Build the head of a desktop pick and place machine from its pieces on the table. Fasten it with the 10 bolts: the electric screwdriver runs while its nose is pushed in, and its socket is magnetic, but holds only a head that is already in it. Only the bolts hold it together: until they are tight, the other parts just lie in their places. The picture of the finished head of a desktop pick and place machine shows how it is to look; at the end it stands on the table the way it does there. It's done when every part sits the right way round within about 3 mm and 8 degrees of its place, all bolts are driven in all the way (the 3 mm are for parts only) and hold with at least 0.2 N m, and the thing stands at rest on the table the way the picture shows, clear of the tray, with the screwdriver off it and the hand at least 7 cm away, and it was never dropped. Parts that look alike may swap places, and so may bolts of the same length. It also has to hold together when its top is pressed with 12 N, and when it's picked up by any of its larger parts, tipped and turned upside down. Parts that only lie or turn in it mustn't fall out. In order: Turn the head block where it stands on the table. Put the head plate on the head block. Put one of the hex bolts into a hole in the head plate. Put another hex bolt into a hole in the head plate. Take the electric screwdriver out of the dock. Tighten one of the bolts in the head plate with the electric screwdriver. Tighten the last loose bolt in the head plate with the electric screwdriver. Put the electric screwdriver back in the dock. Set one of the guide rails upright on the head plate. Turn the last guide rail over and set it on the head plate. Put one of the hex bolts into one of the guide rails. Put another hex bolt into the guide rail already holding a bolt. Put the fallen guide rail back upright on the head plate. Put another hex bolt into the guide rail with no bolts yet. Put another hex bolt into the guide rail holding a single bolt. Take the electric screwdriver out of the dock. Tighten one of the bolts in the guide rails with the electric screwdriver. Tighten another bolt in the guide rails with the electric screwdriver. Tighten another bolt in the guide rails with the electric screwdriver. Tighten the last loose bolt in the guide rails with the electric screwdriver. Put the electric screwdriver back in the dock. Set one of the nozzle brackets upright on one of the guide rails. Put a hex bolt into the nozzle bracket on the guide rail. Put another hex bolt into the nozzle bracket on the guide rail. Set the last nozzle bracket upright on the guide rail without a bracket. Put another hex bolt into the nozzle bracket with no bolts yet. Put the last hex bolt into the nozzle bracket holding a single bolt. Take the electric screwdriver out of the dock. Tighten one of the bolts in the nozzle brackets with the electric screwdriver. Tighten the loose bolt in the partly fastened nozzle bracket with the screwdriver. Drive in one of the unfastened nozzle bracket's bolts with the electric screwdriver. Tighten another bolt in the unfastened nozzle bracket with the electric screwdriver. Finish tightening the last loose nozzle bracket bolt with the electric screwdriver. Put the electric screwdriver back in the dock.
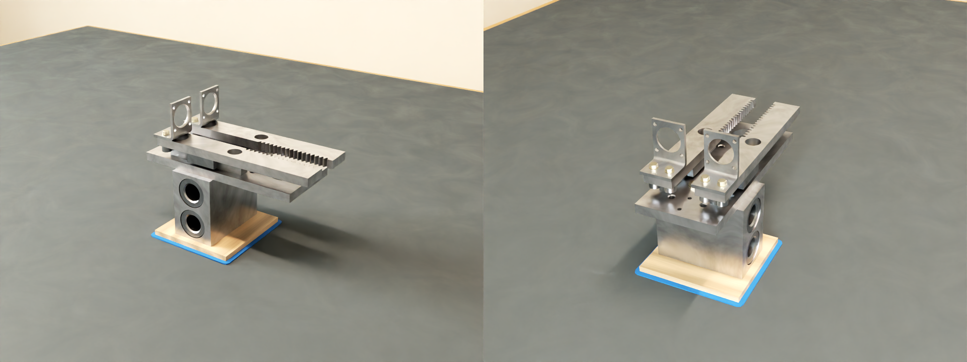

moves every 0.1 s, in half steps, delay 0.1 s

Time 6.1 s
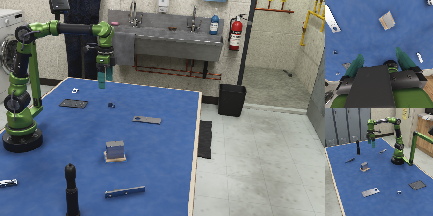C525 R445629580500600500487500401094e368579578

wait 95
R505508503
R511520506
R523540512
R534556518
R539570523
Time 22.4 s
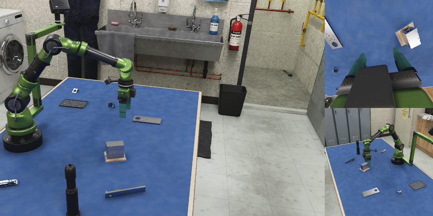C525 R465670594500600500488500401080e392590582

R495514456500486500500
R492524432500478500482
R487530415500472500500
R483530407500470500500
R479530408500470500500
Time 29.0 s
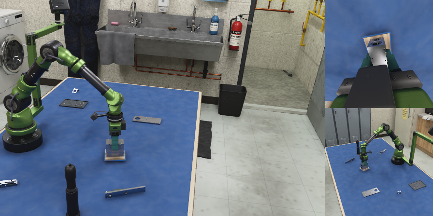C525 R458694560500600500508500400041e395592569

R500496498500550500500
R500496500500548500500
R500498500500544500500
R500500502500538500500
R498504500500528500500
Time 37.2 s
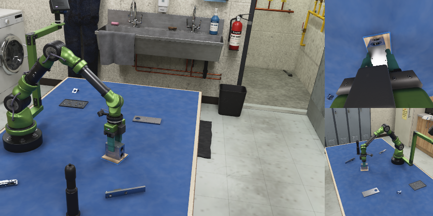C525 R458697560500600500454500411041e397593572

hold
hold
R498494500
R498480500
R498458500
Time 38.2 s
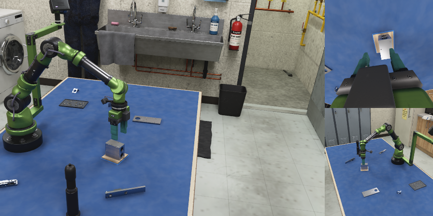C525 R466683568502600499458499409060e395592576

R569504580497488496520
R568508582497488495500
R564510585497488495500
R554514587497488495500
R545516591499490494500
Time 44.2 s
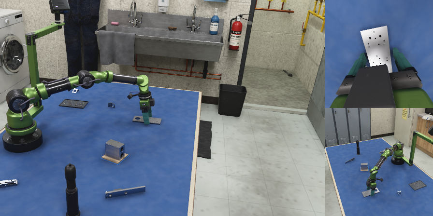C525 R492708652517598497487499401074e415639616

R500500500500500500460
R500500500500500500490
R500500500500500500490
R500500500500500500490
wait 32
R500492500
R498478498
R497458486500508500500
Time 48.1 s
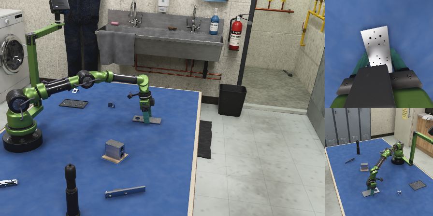C525 R492706652517598497487500401064e415637616

R495444464498522500500
R492442438498540500500
R487450417498554502500
R483458406500560502500
R476458401498560500500
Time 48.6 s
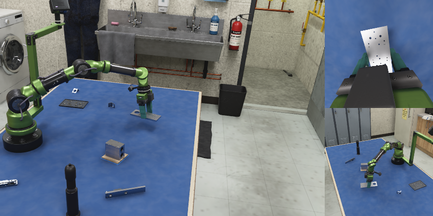C525 R489692635514599491450499413064e411620610

R468458404498560500500
R463462409498560500500
R455468411498558500500
R447474411498556498500
R441478412500556498500
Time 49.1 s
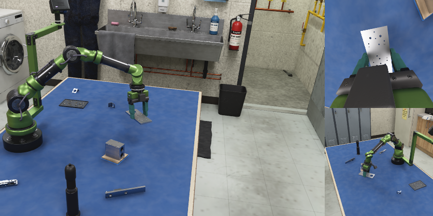C525 R478683610508598484412499452064e401602602

R437480413500556500500
R434484417500556500500
R428490425498556500500
R421492432498556500500
R416490437500554500500
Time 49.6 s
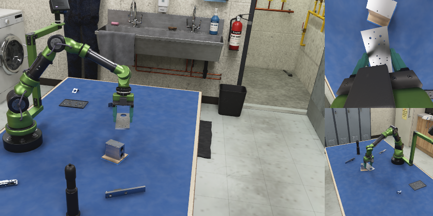C525 R461680590500598482400500498064e391592597

R413492442500554500500
R411494445500552502500
R428504455500542502500
R453522469498528500500
R476528482498516500500
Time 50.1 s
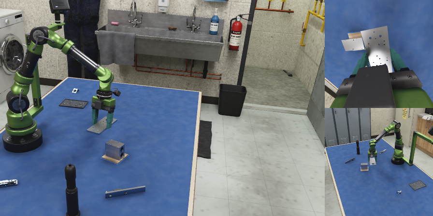C525 R439681575493598484410500544064e377583590

R491520494
R498508498
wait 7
R500500500
hold
hold
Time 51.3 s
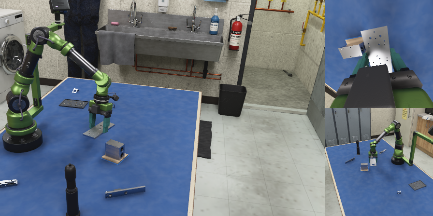C525 R437683574492598484411500546064e378583590

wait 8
R506500499
R519500492
R533500483
R546502476
R555504470
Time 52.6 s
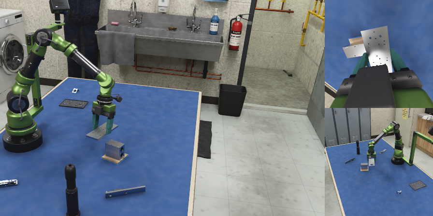C525 R444684571492598485411500546064e384586591

R557502470
R557502470
R557506470
R546510474
R523516485
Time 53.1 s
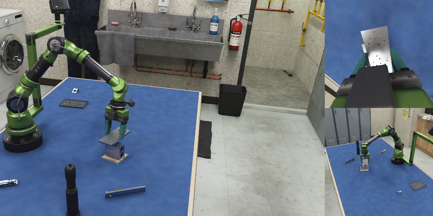C525 R458685563492598485411500546064e395592590

R507518496
R500514502
R498506502
R498504502
hold
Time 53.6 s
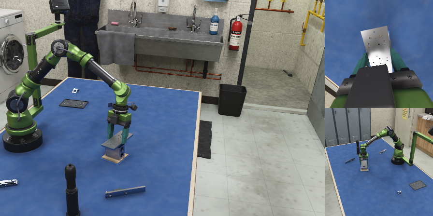C525 R460689563492598484411500546064e398595590

R500502502
hold
R500500502
R498500500
R498500498
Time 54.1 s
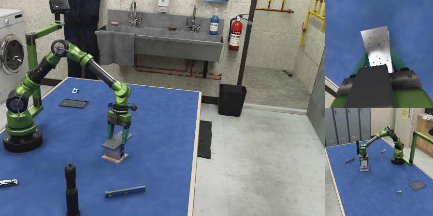C525 R460690563492598484411500546064e398595590

R500500498
R500502498
R500502500
R498504500
hold
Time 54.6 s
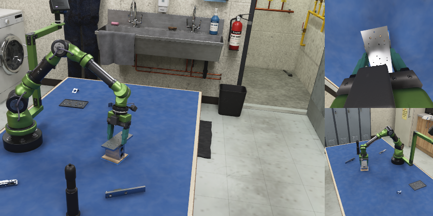C525 R460690563492598485411500546064e399596590

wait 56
R498500502500500500514
R498500502500500500510
hold
hold
hold
hold
R500500500
R500492500
R500480498
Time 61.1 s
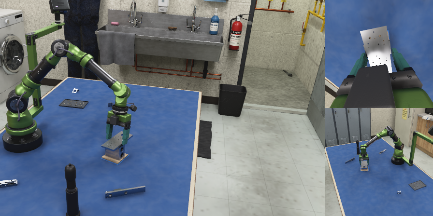C525 R459690563492598485411500546074e398595590

R499464504500496500500
R501448514500492502500
R502454540502476502500
R503478573503452504460
R503498595503438505460
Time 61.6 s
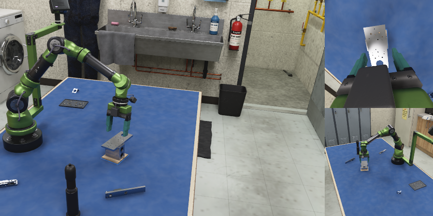C525 R460680567493599485408499538074e394592590

R502506600505434505460
R498508600505434503500
R492512602505436503500
R486516601505436503460
R481516600505436503500
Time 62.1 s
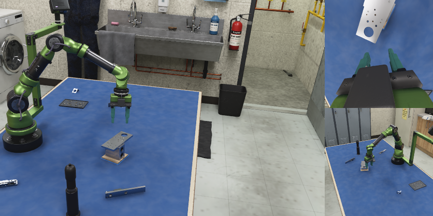C525 R459682597499599486404495472040e390591596

R475512599505436503500
R468508594505436503500
R461504591505436503500
R460504594502436502500
R460504594504436501500
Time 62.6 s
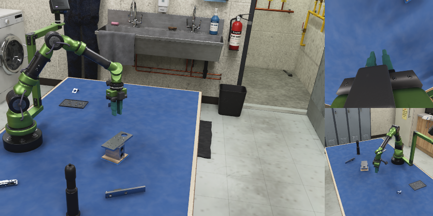C525 R451684620503599490433494426022e387590600

R455506589504438501500
R452508585504438499500
R450506584504438499500
R447504582504438501500
R445506579504438499500
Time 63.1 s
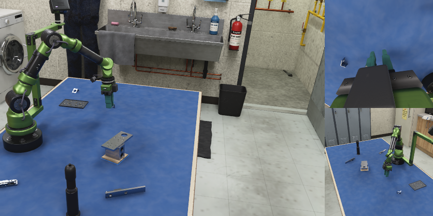C525 R439686645508600496487497401022e383589604

R440506575504438499500
R433502573504440499500
R428500570504440499500
R424496566505438497500
R421494563505440497500
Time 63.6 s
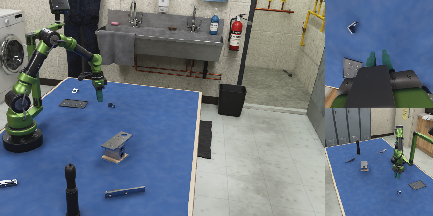C525 R420687667508600505549500413022e379589608

R417494564505440497500
R416496560505440497500
R413498554505440497500
R412498548505442497500e501502504
R411496545507446496500
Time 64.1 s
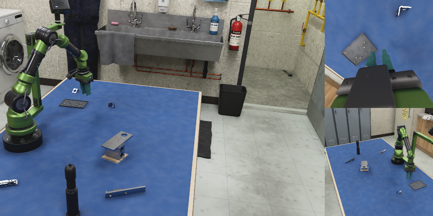C525 R396685683506599515589501454022e376589610

R424496536507454496500
R438494529505462497500
R461494518504474497500e505504503
R480496510502486500500
R493500504
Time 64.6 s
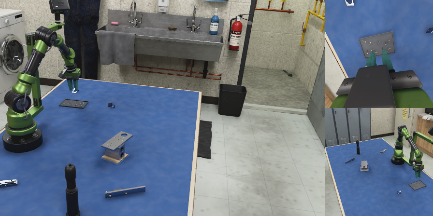C525 R380684691503598521599499487022e375589612

hold
hold
hold
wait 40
R500500500500498500500
R502502500498490498500
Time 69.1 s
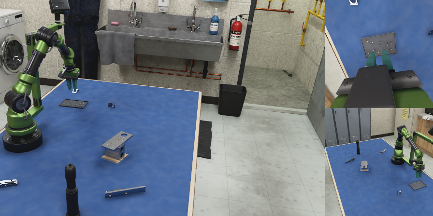C525 R379684691502598521599500489022e376589612

R506504499497482495500
R512510498496464491500
R515516495493448487500
R517518494491442486500
R517518493489438486500
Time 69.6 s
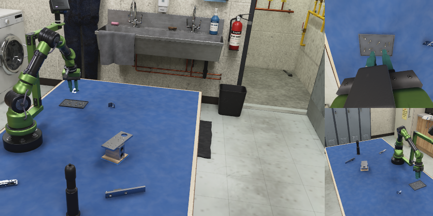C525 R382686691504598518599493515022e378591613

R517518493489436486500
R519518492489436486500
R521518492489436488500
R519518492489434488500
R516518491487434488500
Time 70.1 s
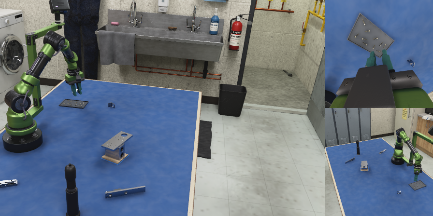C525 R387692688508599511567486573022e384596615

R516518491488436490500
R519516492488436490500
R519516492486436491500
R517518493486438493500
R515520493489444494500
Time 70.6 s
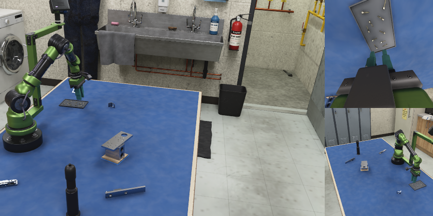C525 R391696686512599506517492598022e387599617

R513530495491458496500
R510536498493474495500
R504528501498488498500
R502514502500496500500
R502506500
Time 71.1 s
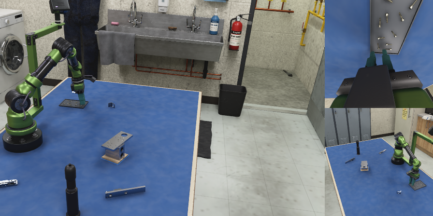C525 R394703685514599503483500598022e390603620

hold
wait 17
R500500500500500500489
R498504502
R499510504
R498512502
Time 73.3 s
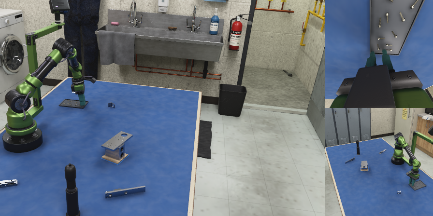C525 R394705686514599503483500598022e390604620

R500510500
R500508500
R500508502
R500506500
hold
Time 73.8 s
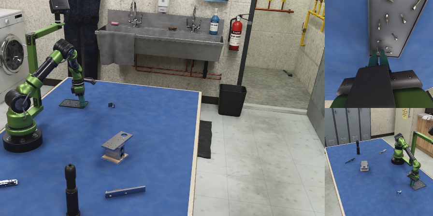C525 R394707686514599503483500598011e391605621

R500504500500500500489
hold
hold
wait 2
R500504502
hold
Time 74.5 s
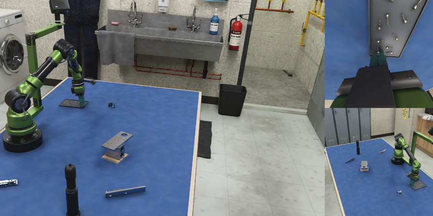C525 R394707686514599502483500598006e391605621

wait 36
R500500500
R502488500
R510476490499502496500
R532474467492510489500
R556480444485518485500
R569488429482524481500e498486482
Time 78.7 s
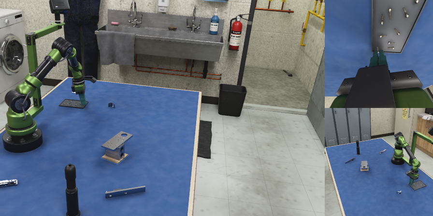C525 R398703683518598500486503599006e389602619

R574494420482524479500
R577498417482524479500
R577498417481524477500
R573496416481524477500
R569492417483524475500
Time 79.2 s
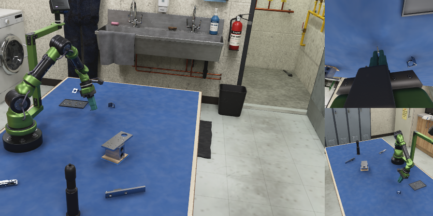C525 R420701659535590476513521597006e389599615

R567490417483524475500
R564488415483522475500
R562486412482522473500
R557482411484522473500
R552476412484522473500
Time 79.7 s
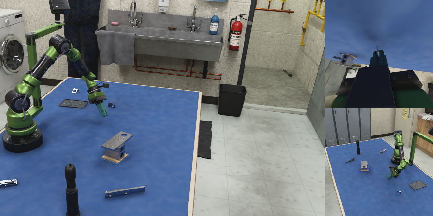C525 R437698635547575453539530587006e389598614

R547472409484520471500
R543468410483520469500
R539466410483520469500
R535462409483518469500
R532458406483516469500
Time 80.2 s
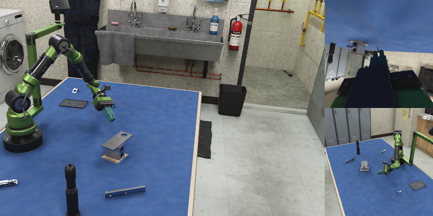C525 R449691613554555436561527574006e389597613

R532454404483516467500
R529452402483516467500e510500490
R528454405483514465500
R524458407482512463500
R518470407482510461500
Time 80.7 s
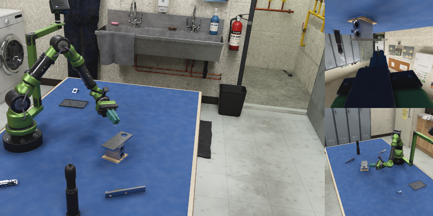C525 R457679587556526421578516560006e390597611

R513484414485508464500
R507506435489506474500
R502520461493504483500
R500518482
R499512496500500498500
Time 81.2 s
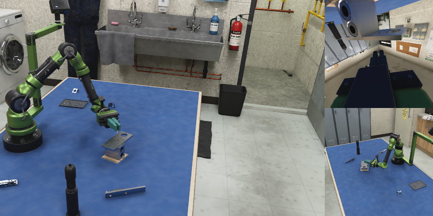C525 R460677567554500416584500554006e399606614

R500506500
hold
hold
hold
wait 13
R497500496
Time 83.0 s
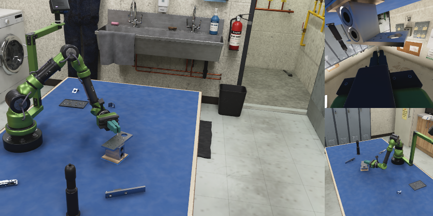C525 R460678567554500416584499554006e399607614

R493502487
R489502476
R485502466
R482504463
R483508465
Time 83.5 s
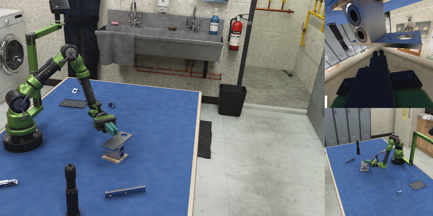C525 R457679560554500416584499554006e400606612

R487510474
R493512487
R497512496
R500510500
R500506500
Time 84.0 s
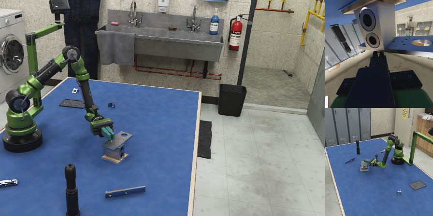C525 R455681556554499416584499554006e401607611

R502504500
hold
R500500502
R498500502
hold
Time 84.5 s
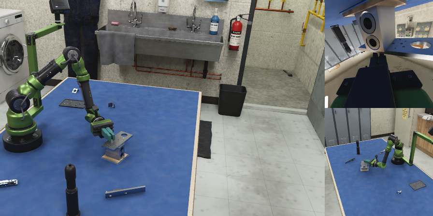C525 R455682556554500416584499554006e402608612

R498500500
R498500498
hold
R500500498
Re505500493
R502500500
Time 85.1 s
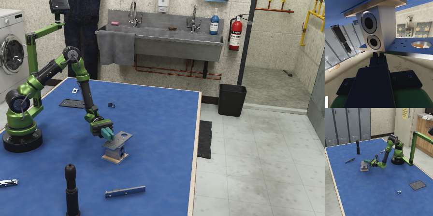C525 R455682556554500416584499554006e402608612

R504500501
R503502504
hold
R499502504
hold
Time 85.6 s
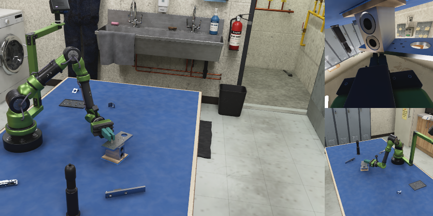C525 R455682556554499416584499554006e402608611

R498502500
hold
R498502498
R498504498
R500504498
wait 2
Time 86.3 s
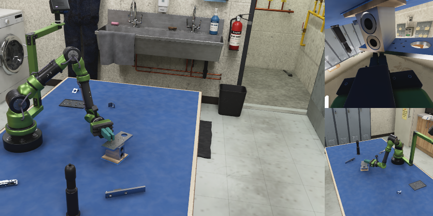C525 R455683556554499416584499554006e402609611

hold
R500500502
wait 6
R500502500
R500504500
hold
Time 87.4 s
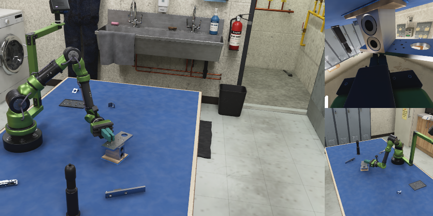C525 R455683556554500416584499554006e403609611

R500502500
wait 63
R502502500
hold
R500504500
hold
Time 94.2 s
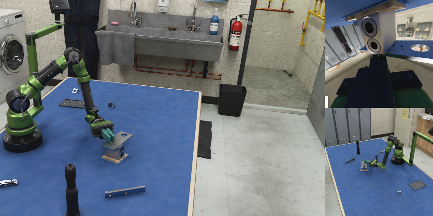C525 R455684556554500416584499554006e403609611

R500502500500500500514
R500500500500500500506
hold
hold
hold
